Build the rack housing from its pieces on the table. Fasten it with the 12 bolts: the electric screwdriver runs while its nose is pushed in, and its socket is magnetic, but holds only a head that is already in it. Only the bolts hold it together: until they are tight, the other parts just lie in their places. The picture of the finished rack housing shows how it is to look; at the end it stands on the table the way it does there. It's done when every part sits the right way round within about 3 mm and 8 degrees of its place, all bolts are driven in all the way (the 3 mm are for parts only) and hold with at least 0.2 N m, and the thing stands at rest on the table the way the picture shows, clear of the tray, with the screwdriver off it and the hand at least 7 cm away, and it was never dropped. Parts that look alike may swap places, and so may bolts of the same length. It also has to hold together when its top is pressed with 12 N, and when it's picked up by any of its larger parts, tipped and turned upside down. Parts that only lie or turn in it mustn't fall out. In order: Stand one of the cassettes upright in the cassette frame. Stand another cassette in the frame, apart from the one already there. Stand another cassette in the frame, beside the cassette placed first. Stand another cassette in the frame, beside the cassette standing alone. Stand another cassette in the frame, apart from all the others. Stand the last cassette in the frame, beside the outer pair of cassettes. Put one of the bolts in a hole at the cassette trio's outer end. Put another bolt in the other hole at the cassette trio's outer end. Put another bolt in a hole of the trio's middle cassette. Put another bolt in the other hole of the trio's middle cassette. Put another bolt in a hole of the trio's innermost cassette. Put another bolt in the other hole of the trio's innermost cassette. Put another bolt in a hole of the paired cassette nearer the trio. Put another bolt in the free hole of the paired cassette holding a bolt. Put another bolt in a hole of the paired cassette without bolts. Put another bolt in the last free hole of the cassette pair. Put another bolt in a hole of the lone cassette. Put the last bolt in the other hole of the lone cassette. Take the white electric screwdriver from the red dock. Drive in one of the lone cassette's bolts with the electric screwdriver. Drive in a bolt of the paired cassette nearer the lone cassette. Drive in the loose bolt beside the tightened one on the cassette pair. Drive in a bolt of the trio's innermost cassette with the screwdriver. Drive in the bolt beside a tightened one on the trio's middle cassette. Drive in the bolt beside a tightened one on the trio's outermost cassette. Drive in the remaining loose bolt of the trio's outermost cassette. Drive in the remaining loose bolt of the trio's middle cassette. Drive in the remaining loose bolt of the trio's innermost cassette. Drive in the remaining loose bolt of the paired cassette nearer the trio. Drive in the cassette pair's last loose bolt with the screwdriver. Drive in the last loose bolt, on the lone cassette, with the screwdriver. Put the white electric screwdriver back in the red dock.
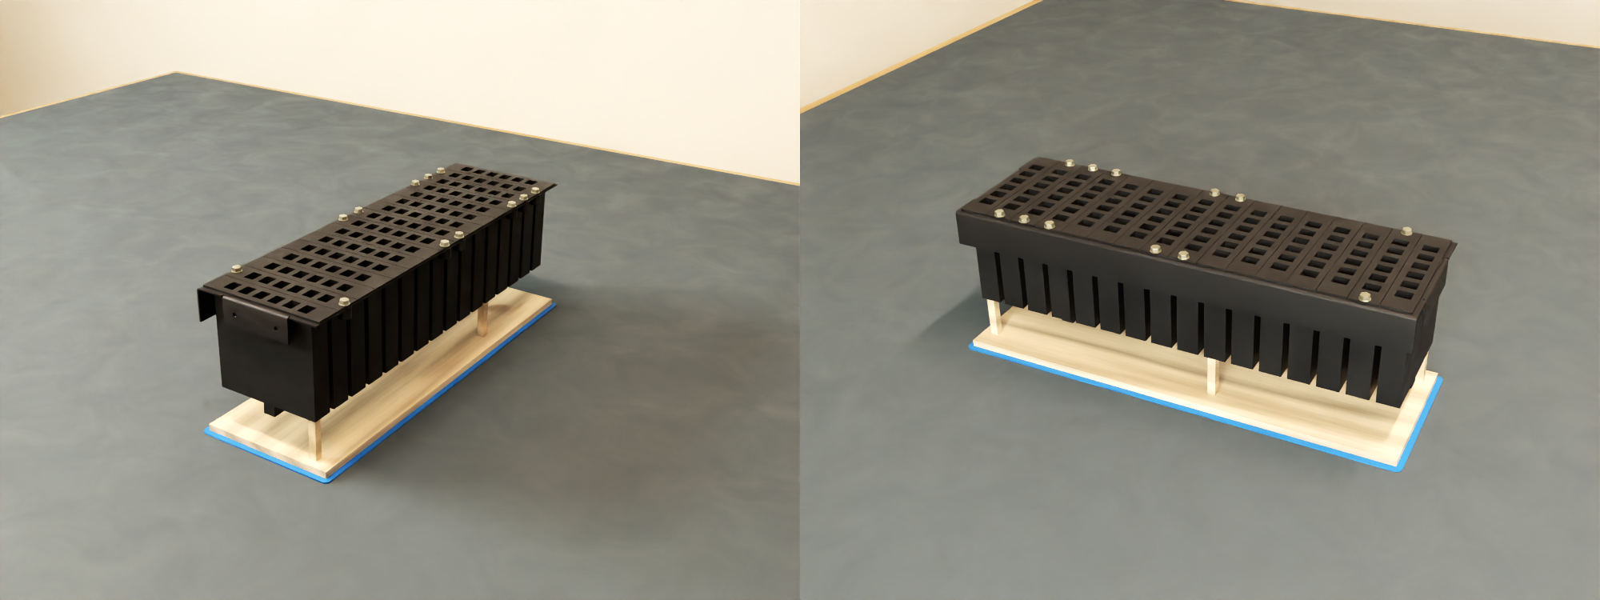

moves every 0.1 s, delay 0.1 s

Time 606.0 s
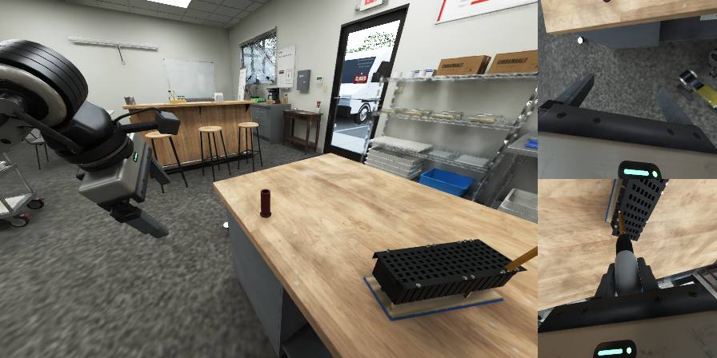C527 R640551314512591539432479570034e627520223 L451549321510591541531536412108e383532282

R499503501
R499502501
R499502501
R499503500
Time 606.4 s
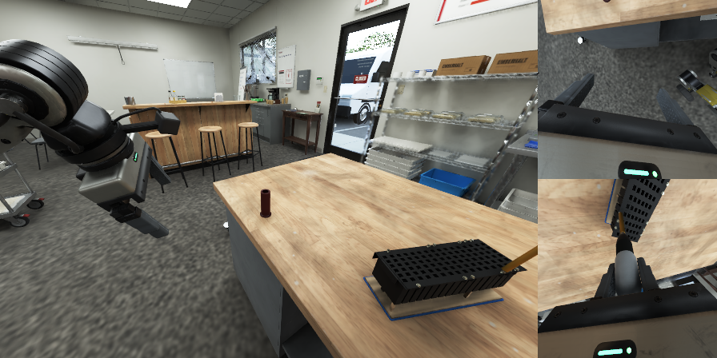C527 R639553314512591539432479570034e627521223 L451549321510591541531536412108e383532282

R499502500
R499502500
R499503500
R500504500
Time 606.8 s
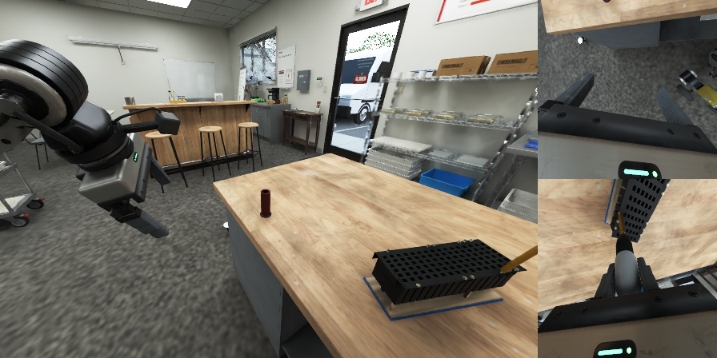C527 R639553314512591540432479570034e627521223 L451549321510591541531536412108e383532282

R500504500
hold
R499504501
hold
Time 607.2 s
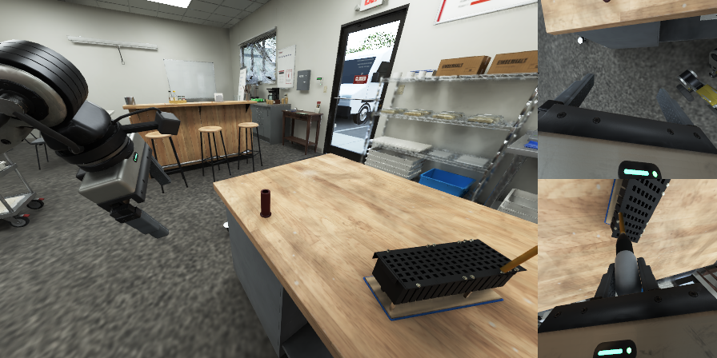C527 R639553315512591540432479570034e627521223 L451549321510591541531536412108e383532282

hold
R499504500
R499505500
hold
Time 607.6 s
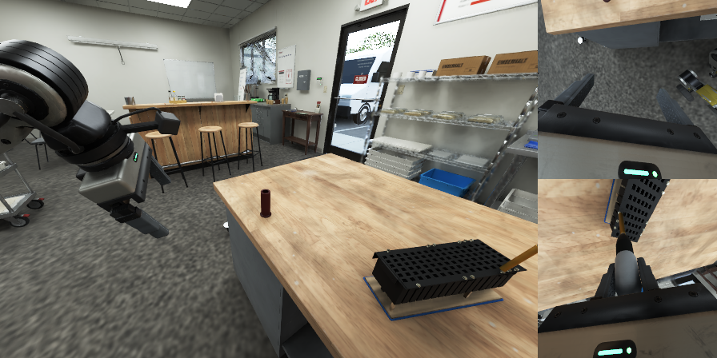C527 R639553315513591540432479570034e627521223 L451549321510591541531536412108e383532282

R497505501498500501500
R495504502498500499500
R491503504497500497500e498492506
R488502505495500494500
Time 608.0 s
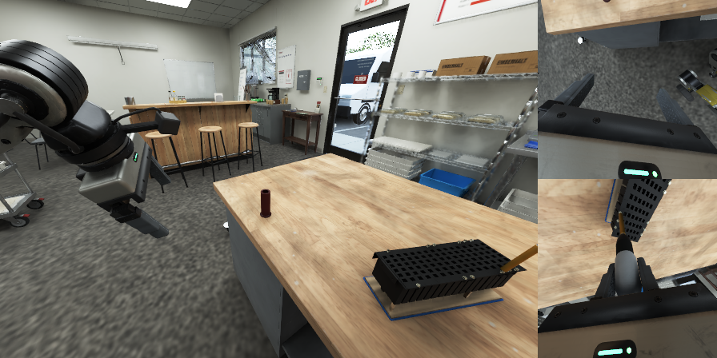C527 R638554315516591539431482570034e627521223 L451549321510591541531536412108e383532282

R486503507495500493500
R485504508495500493500
R488505507496500494500
R493507504496500494500
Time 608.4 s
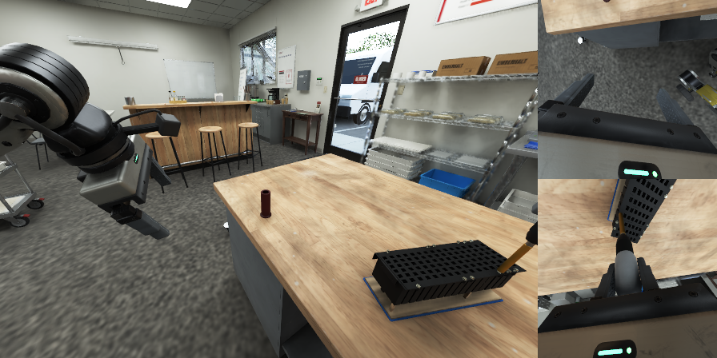C527 R633554318526591532430495571034e625516228 L451550321510591541531536412108e383532282

R496507502497500497500
R499508501
R500508500
hold
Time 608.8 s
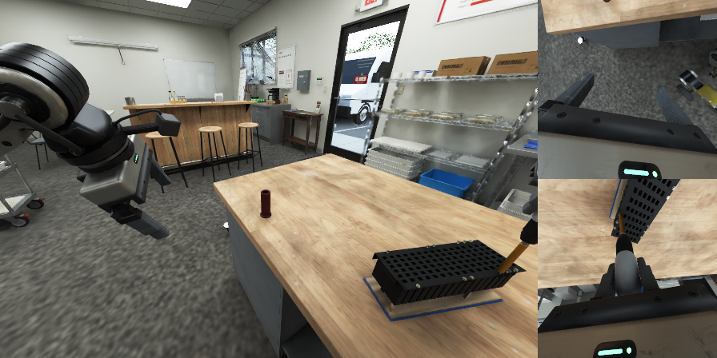C527 R631554319531590530430500571034e624515232 L451550321510591541531536412108e383532282

R501509500
hold
R500509500
R500508501500500501500
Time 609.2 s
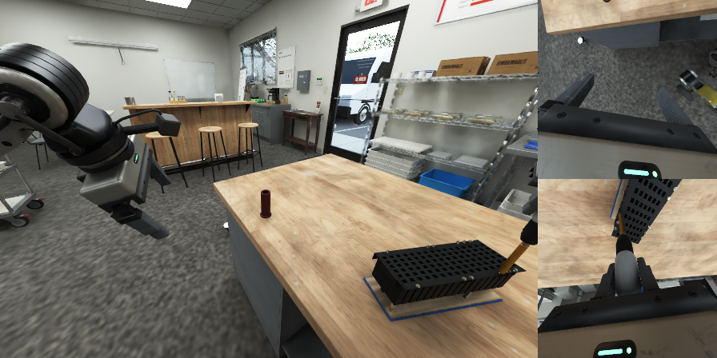C527 R631554319531590529430501571034e624515232 L451550321510591541531536412108e383532282

hold
hold
hold
hold
